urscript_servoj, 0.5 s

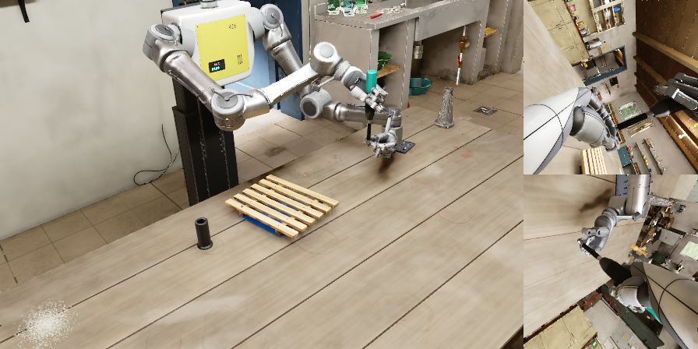R joints 66 10 -58 90 15 -72 -43, 747 136 324, 92 -23 -31, 6 88 -47, 0, tips 25 80 121, 25 85 105, 6 49 81, -12 47 77. L joints 28 11 19 67 104 -76 15, 694 164 175, -19 -94 28, -98 20 3, 0, tips 19 -45 122, 20 -57 123, 7 -49 68, -11 -46 61. Torso joints 751. Base. Camera 1603 -912 876, -71 50 -50, 61 79 -7
servoj([1.1501, 0.1768, -1.0090, 1.5623, 0.2581, -1.2626, -0.7591]) # right
rq_move(255) # right
set_thumb([0.025, 0.080, 0.121]) # right
set_index([0.025, 0.085, 0.105]) # right
set_middle([0.006, 0.049, 0.081]) # right
set_ring([-0.012, 0.047, 0.077]) # right
servoj([0.4945, 0.1960, 0.3229, 1.1701, 1.8079, -1.3192, 0.2661]) # left
rq_move(255) # left
set_thumb([0.019, -0.045, 0.122]) # left
set_index([0.020, -0.057, 0.123]) # left
set_middle([0.007, -0.049, 0.068]) # left
set_ring([-0.011, -0.046, 0.061]) # left
set_torso([0.751])
set_base([0.000, 0.000, 0.0000])

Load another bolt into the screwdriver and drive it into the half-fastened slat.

servoj([1.1437, 0.1873, -1.0056, 1.5792, 0.2613, -1.2679, -0.7604]) # right
set_thumb([0.028, 0.096, 0.109]) # right
set_index([0.025, 0.078, 0.103]) # right
set_middle([0.006, 0.049, 0.076]) # right
set_ring([-0.012, 0.047, 0.073]) # right
servoj([0.4940, 0.1958, 0.3224, 1.1725, 1.8075, -1.3184, 0.2675]) # left
rq_move(254) # left
set_thumb([0.018, -0.052, 0.120]) # left
set_index([0.021, -0.046, 0.116]) # left
set_ring([-0.011, -0.046, 0.060]) # left
